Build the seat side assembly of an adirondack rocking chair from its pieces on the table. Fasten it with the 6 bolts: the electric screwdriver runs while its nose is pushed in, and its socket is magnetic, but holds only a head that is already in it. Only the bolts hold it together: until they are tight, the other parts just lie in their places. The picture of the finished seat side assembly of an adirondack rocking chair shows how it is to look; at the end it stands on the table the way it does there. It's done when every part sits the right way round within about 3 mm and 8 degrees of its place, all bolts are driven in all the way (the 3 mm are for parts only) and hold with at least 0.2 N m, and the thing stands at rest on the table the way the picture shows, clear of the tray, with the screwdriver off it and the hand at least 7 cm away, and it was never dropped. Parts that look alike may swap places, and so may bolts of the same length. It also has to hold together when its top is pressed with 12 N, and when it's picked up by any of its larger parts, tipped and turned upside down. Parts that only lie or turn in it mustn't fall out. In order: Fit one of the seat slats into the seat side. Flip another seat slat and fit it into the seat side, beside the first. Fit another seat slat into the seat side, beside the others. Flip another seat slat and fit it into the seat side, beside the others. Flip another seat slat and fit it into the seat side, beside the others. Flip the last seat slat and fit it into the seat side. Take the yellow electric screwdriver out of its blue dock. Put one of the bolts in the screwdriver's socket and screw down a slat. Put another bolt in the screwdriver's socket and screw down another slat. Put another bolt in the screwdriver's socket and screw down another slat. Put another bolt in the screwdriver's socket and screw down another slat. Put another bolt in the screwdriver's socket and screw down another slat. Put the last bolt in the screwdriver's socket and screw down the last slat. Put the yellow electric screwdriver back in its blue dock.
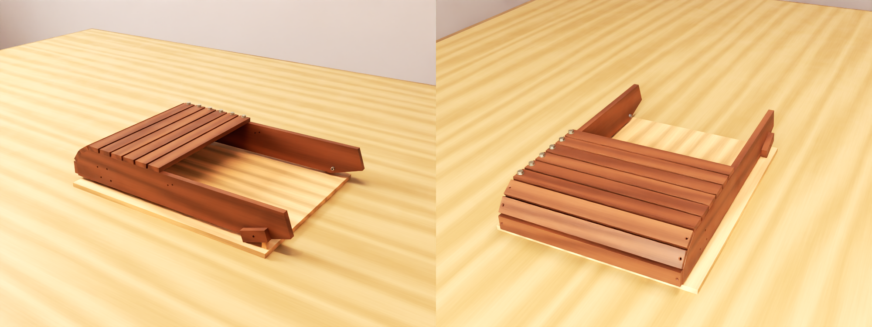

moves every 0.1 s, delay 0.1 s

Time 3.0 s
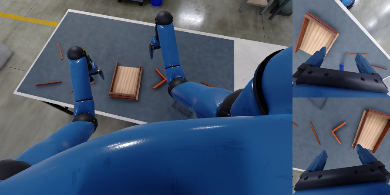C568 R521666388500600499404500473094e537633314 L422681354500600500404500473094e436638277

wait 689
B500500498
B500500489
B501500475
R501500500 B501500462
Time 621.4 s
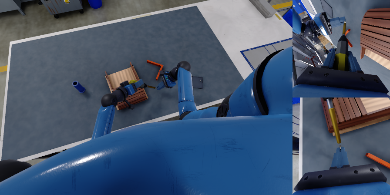C568 R521706351444581483472500596002e550648281 L491674345555548568426566514038e445649227

R500498500 L504503501
L503502501
L502501501
L500501501
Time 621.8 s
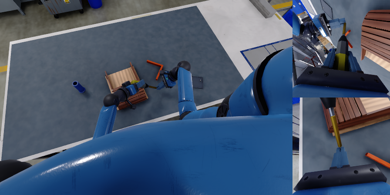C568 R521706351444581484472500596002e550648281 L493676346556547568426566514038e445649228

L499501500
L499500498
R500499499 L500500497
L501500498
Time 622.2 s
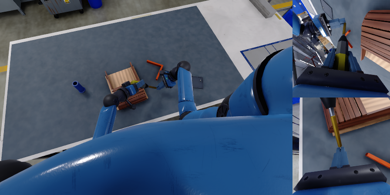C568 R521706351444581483472500596002e550648281 L493676346556547569426566514038e445649227

L502499499
hold
L501498501
L500499501
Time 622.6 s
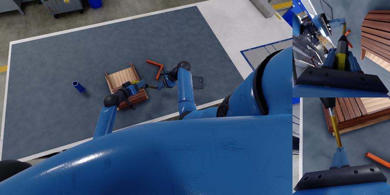C568 R521706351444581483472500596002e550648281 L493676346555547569426566514038e444649227

L499499501
L499500500
L499500499
hold
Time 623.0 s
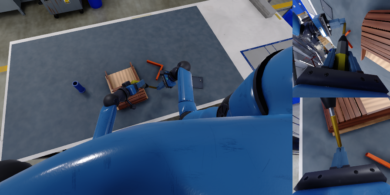C568 R521706351444581484472500596002e550648281 L493676346556547568426566514038e445649228

hold
L501499499
hold
hold
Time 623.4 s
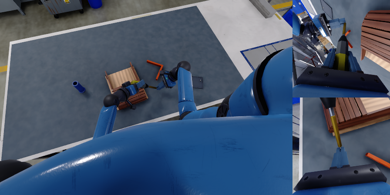C568 R521706350444581483472500596002e550648281 L493676346555547569426566514038e445649227

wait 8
L500500500
L502501500
L503502501
L504503501
hold
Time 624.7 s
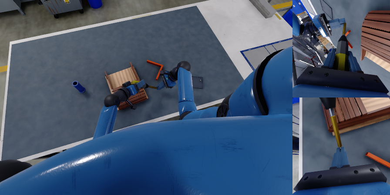C568 R521706351445582484472500596002e550648281 L494676346555547568426566514038e445649228

hold
hold
L500500499
L499499499
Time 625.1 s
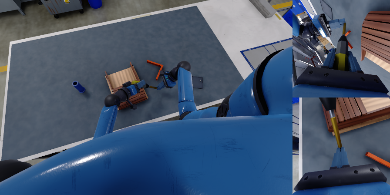C568 R521706351445582484472500596001e550648281 L494676346555547568426566514038e445649228

L500499500
hold
hold
hold
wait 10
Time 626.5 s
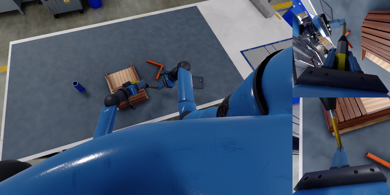C568 R521706351444581484472500596001e550648281 L494676346556547568426566514038e445649228

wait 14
R499500499500500500514
R499500499500500500510
hold
hold
R501500500
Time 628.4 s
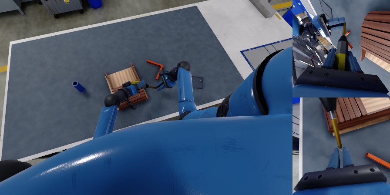C568 R521706350444581484472500596015e550648281 L494677346555548568426566514038e445649228

R502500500 L499497499
R503500501 L497496499
R505500501500500500506 L494493498
R506501501500499500500 L492490497
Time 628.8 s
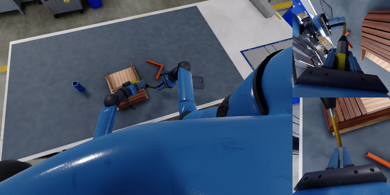C568 R521706351444581484472500596015e550648281 L493676346555548568426566514038e445649228

R501500500503494501514 L487486496501501502500
R492497498506488503500 L482483494501503506500
R479492494509481505493 L476481491502506512500
R468489491513475507500 L471480489502509517500
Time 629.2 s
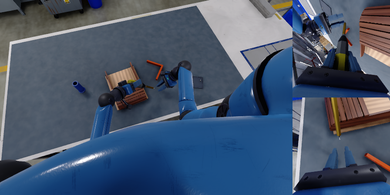C568 R521706351444581482463495593025e550648282 L487670344555550567423562516038e445649226

R460487489515471509500 L466479488502512522500
R457485489516469510500 L463481487501513525500
R456485488516468511500 L461484486499513525500
R458487488515469512500 L461488486498512524500
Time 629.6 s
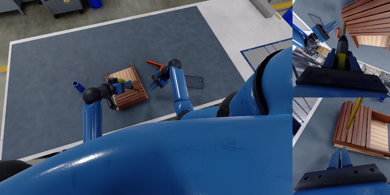C568 R505701347443578475430470565011e547648282 L473662339547565560412535532038e446649228

R463491490512473511500 L463493487497510522500
R471496492510479509500 L468498488496508519500
R482502494507487506500 L477503491497506514500
R491506496503493503500 L486506495498504509500
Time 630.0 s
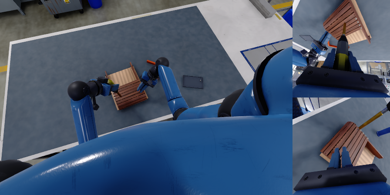C568 R488697342443575466418449524011e544647285 L457659333531581550411506545038e446649233

R496505499501497501500 L494506497
R499504501 L498504499499500501500
hold
L500499500
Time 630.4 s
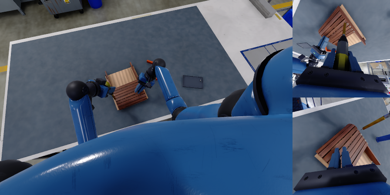C568 R486699341444575465418446517011e543646286 L453662331526584547412500548038e446649233

hold
hold
hold
hold
hold
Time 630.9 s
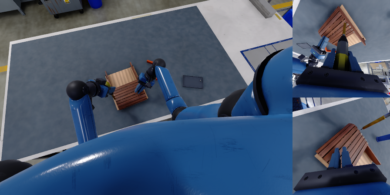C568 R486699341444575465418446518011e543646286 L453662331526585547412500548038e446649234

hold
hold
hold
hold
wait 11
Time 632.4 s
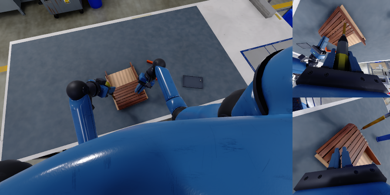C568 R486699341444575465418446518011e543646286 L453662331526584547412500548038e446649234

hold
hold
hold
hold
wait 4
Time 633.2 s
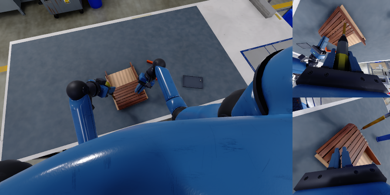C568 R486699341444575465418446518011e543646286 L453662331526584547412500548038e446649234

hold
hold
hold
hold
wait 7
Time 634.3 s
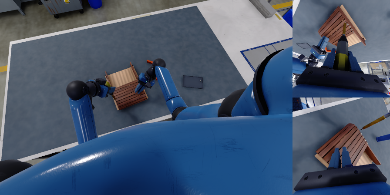C568 R486699341444575465418446518011e543646286 L453662331526584547412500548038e446649234

hold
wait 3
L500499500
L500501500
L499503500
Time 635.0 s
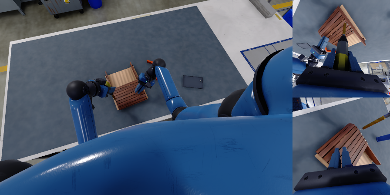C568 R486699341444575465418446518011e543646286 L453662331526584547412500548038e446649234

L499504500
L500503500
L500502500
L500502499
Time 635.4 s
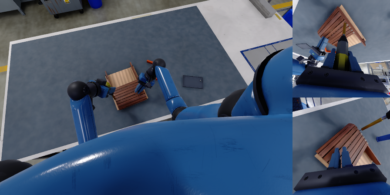C568 R486699341444575465418446518011e543646286 L453664332526584547412500548038e446649233

L500501499
L500500499
L500500499
hold
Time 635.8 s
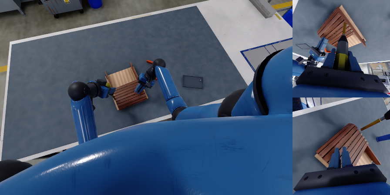C568 R486699341444575465418446518011e543646286 L453665332526584547412500548038e446649232

L500499500
L500499501
L500499500
L499499498
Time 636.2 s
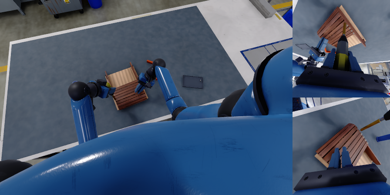C568 R486699341444575465418446518011e543646286 L453666332526585547412501548038e446649233

L500499498
L501499498
L502499499
hold
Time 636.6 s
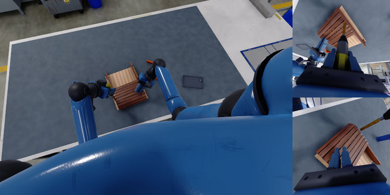C568 R486699341444575465418446518011e543646286 L453666331526585547412500548038e446649232

L500499501
L500499502
L500500501
L499500499
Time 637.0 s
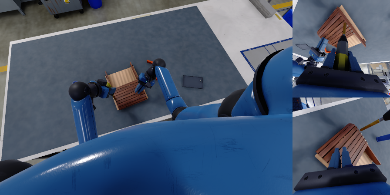C568 R486699341444575465418446518011e543646286 L453666332526585547412501548038e446649232

L499500498
hold
hold
hold
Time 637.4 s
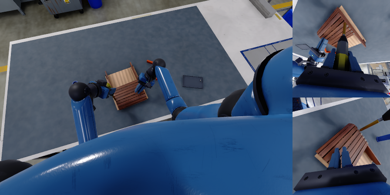C568 R486699341444575465418446518011e543646286 L453666332526584547412501548038e446649232

hold
hold
hold
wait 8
L501498499
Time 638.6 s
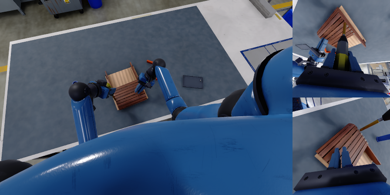C568 R486699341444575465418446518011e543646286 L453666332526585547412500548038e446649232

L501499499
L500499500
L500499501
L499499500
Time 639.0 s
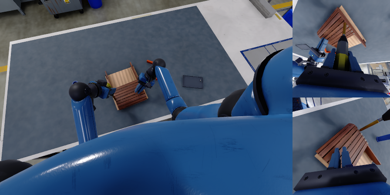C568 R486699341444575465418446518011e543646286 L453666332526584547412500548038e446649232

L499500498
L500499497
L501499498
L502499499
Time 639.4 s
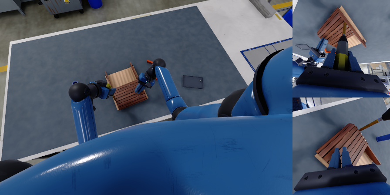C568 R486699341444575465418446518011e543646286 L453667331526584547412500548038e446649231

hold
L501499501
hold
L500499501
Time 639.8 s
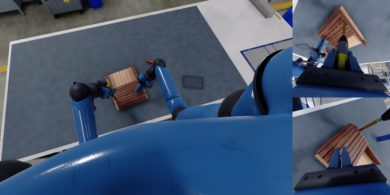C568 R486699341444575465418446518011e543646286 L453667332526585547412500548038e446649232

hold
L499499500
L499499499
L499499498
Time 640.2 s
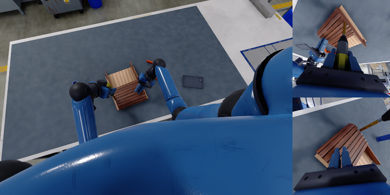C568 R486699341444575465418446518011e543646286 L453667332526584547412501548038e446649232

hold
L500499499
L501499499
hold
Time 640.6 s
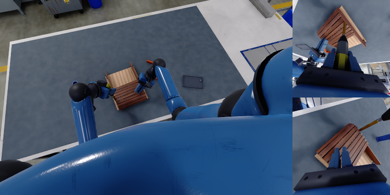C568 R486699341444575465418446518011e543646286 L453667331526584547412501548038e446649231

L501499500
hold
hold
L500499500
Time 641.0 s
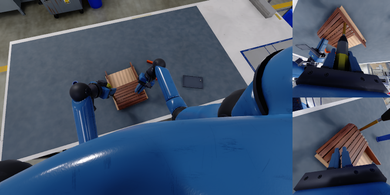C568 R486699341444575465418446518011e543646286 L453667332526585547412500548038e446649231

hold
hold
hold
hold
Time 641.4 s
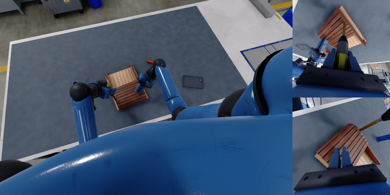C568 R486699341444575465418446518011e543646286 L453667332526585547412500548038e446649232

hold
hold
hold
hold
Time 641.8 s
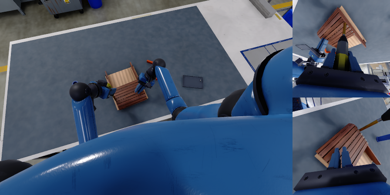C568 R486699341444575465418446518011e543646286 L453667332526585547412500548038e446649232

hold
hold
hold
hold
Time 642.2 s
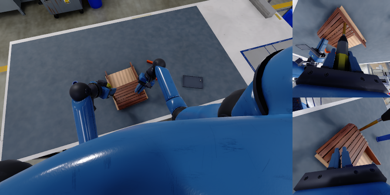C568 R486699341444575465418446518011e543646286 L453667332526585547412500548038e446649232

hold
hold
hold
hold
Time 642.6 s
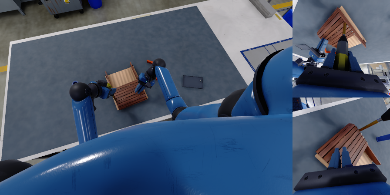C568 R486699341444575465418446518011e543646286 L453667332526585547412500548038e446649232

hold
hold
hold
hold
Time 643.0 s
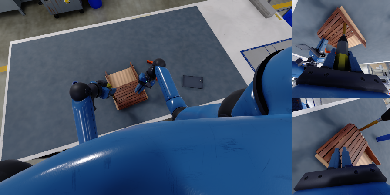C568 R486699341444575465418446518011e543646286 L453667332526585547412500548038e446649232

hold
hold
hold
hold
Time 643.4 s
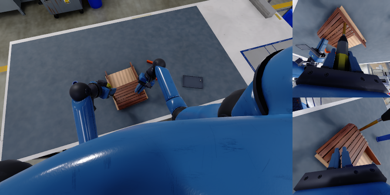C568 R486699341444575465418446518011e543646286 L453667332526585547412500548038e446649232

hold
hold
hold
hold
